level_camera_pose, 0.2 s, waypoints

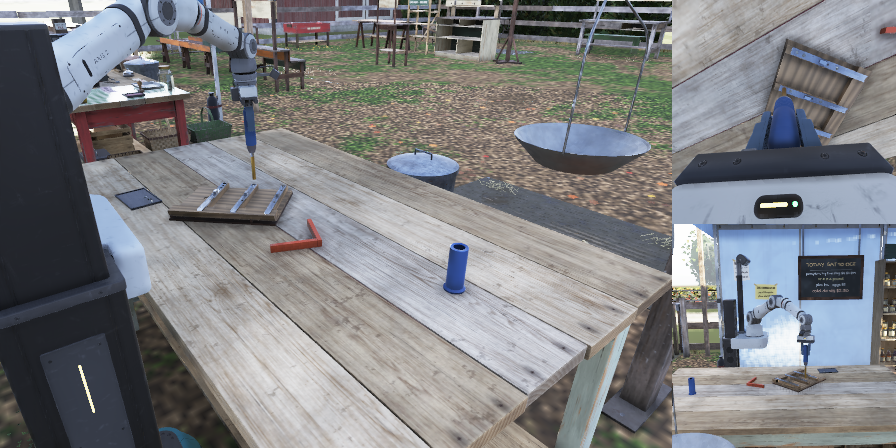R -258 347 1398, 3 100 1, 29 0 -96, 32. Base. Camera 578, 0 44 90, 100 0 0
R435587600503600501529500404032 B500500500

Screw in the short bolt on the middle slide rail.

R434591600503600500529499404000
